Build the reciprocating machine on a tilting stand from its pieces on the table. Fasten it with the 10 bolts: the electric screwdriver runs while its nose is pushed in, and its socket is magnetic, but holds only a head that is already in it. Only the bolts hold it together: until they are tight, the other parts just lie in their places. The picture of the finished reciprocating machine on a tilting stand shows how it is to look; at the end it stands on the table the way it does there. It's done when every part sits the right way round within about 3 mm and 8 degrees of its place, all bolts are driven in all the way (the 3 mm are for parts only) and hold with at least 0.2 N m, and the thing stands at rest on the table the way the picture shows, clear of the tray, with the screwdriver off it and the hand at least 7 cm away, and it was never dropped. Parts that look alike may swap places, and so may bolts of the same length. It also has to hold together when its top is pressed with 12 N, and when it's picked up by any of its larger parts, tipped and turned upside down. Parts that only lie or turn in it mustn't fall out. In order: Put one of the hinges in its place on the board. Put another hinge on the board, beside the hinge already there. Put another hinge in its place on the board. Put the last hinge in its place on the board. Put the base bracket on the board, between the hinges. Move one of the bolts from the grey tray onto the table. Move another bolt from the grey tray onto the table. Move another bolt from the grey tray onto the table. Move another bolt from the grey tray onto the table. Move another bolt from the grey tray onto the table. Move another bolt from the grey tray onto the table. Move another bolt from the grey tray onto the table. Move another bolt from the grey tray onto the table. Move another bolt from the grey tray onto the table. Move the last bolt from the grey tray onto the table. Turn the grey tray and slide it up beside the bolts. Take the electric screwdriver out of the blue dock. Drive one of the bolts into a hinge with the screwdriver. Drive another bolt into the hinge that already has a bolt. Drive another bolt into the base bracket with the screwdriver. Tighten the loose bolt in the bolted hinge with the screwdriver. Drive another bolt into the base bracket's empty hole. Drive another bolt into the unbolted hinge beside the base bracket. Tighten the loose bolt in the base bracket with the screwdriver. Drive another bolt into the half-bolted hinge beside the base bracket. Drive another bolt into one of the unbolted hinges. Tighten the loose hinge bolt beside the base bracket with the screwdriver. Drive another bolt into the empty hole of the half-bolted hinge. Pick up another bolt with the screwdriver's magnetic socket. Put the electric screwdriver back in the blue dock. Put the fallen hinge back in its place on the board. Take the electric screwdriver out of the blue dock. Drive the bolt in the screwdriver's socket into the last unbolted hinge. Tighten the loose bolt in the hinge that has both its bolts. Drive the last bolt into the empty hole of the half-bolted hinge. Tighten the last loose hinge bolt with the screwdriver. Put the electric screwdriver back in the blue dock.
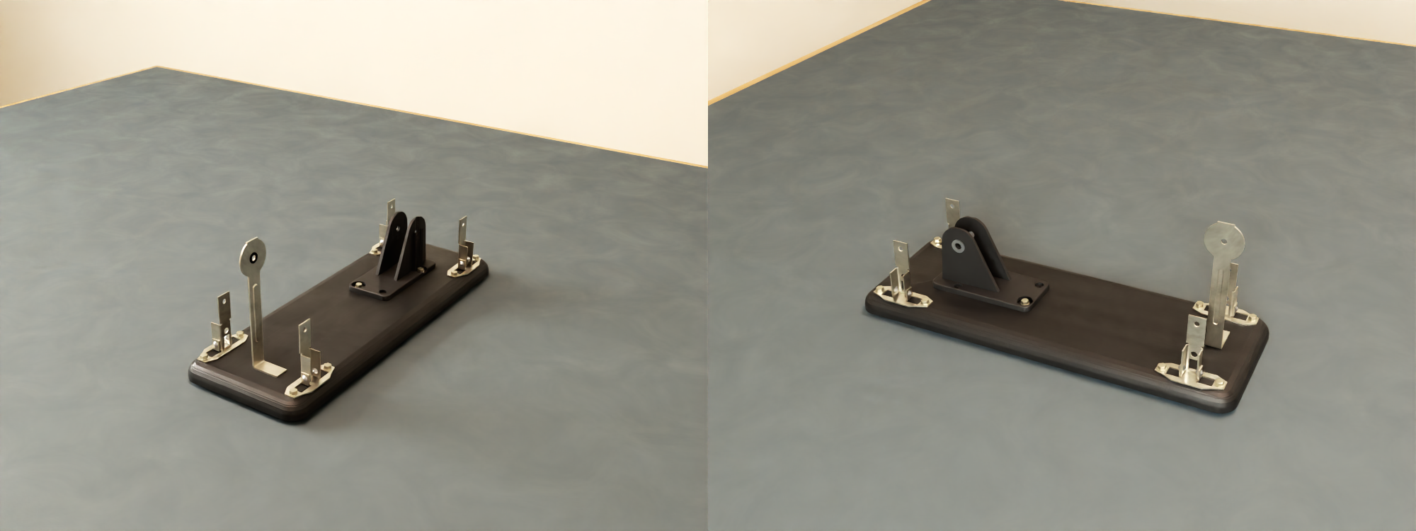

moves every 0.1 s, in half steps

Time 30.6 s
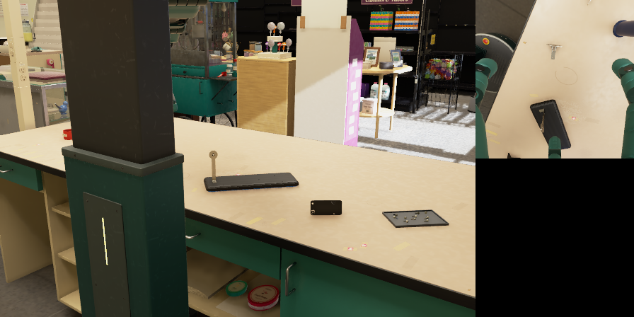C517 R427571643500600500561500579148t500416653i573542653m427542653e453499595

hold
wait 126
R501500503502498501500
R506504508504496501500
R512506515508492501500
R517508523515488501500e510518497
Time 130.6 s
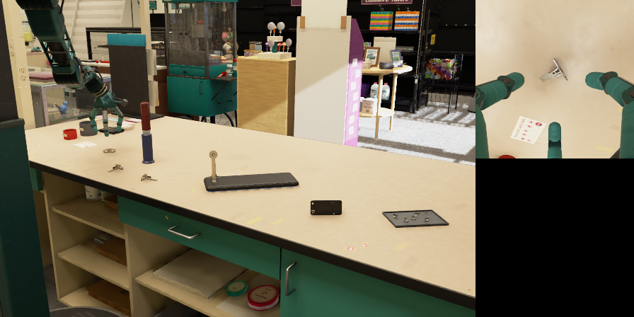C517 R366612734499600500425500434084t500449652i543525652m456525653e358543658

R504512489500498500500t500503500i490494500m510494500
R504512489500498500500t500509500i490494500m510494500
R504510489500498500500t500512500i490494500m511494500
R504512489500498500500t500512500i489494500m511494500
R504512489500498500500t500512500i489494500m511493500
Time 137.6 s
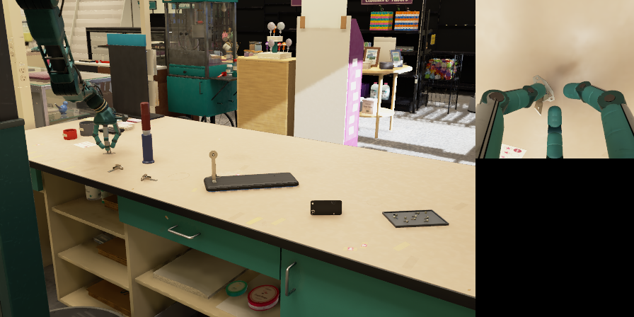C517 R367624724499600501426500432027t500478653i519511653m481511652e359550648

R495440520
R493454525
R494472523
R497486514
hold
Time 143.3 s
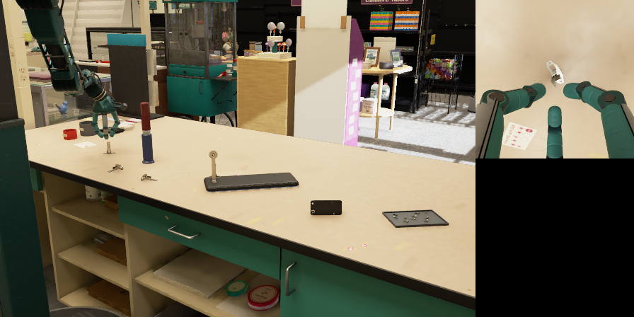C517 R366615729499600500426500432027t500478653i519511653m481511652e358548652

R502510501
R504528501
R506538502
R506540502
R504530501
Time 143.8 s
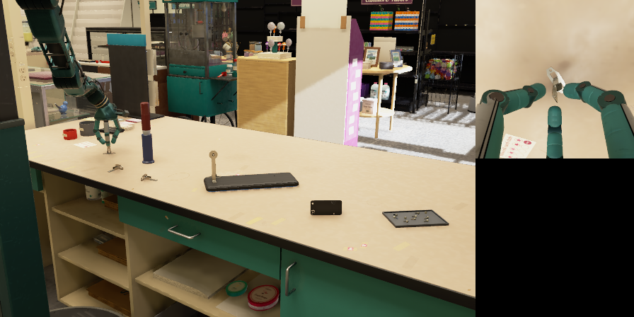C517 R367622730499600500426500432027t500478653i519511653m481511652e358546654

R500514500
hold
hold
hold
Rt500503500i497498500m502499500
Rt500505500i495497500m504498500
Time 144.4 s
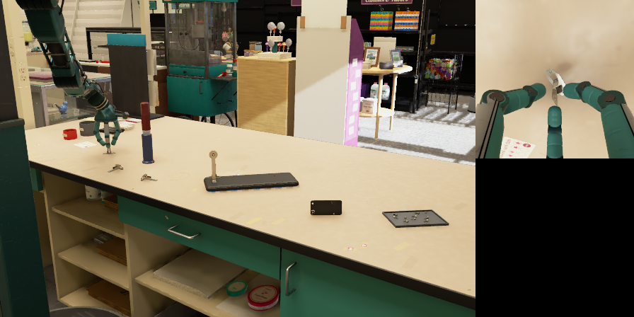C517 R367624730499600500426500432026t500479653i518511653m481511652e358545655

Rt500505500
Rt500505500i495497500m504498500
Rt500505500i495497500m504498500
Rt500505500i495497500m504498500
Rt500505500i495497500m504497500
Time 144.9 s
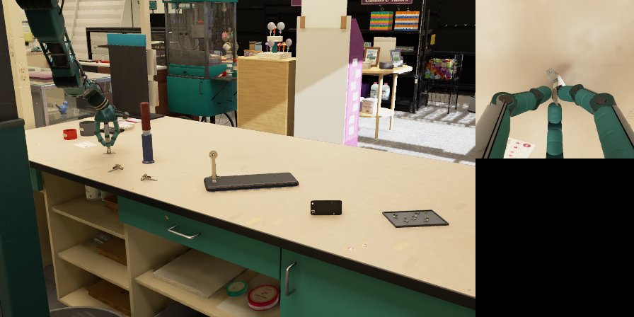C517 R367624730499600500426500432011t500487653i511506653m487507653e358545655

Rt500505500i495497500m504497500
Rt500505500i495497500m504497500
Rt500506500i497498499m505497500
Rt500502498i496497497m503498498
hold
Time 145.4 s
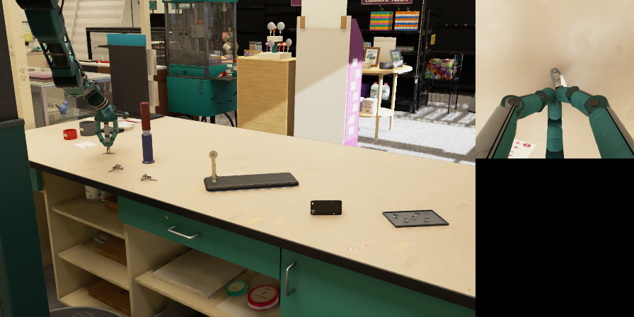C517 R367624730499600500426500432002t500492653i508505654m491505653e358545655

hold
hold
Rt500501500
hold
Rm502500499
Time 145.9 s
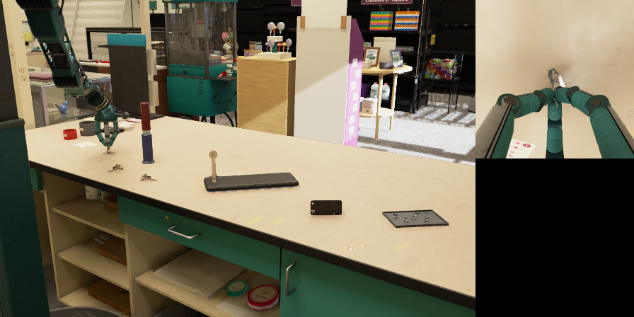C517 R367624730499600500426500432002t500491652i508504653m491505652e358545655

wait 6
Rm502500499
Rm502500499
Rm502500499
hold
hold
hold
Rm502500499
hold
Rm502500500
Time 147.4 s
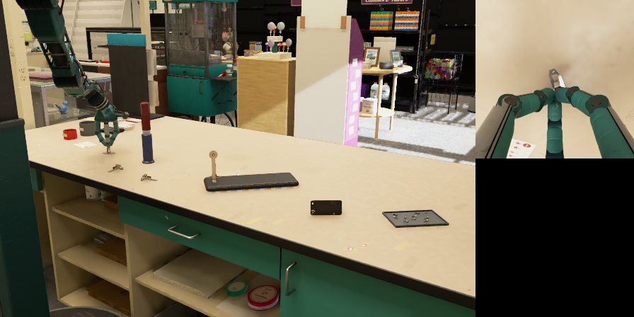C517 R367624730499600500426500432002t500491652i508504653m491505652e358545655

Rm502500500
Rm502500500
Rm502500499
Rm502500499
Rm502500499
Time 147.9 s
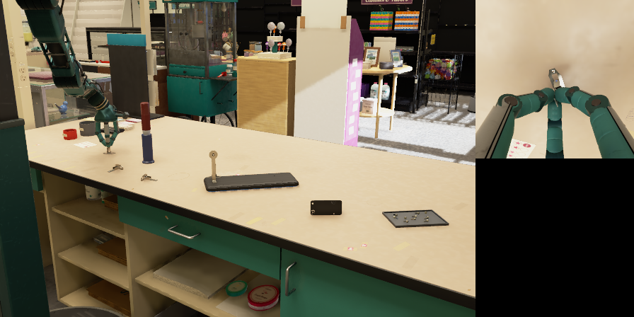C517 R367624730499600500426500432003t500491652i508504653m491505652e358545655

Rm502500499
Rm502500499
Rm502500499
Rm502500499
Rm502500499
Rm502500499
R500484500m502500499
R500460500m502500500
R499432502m502500500
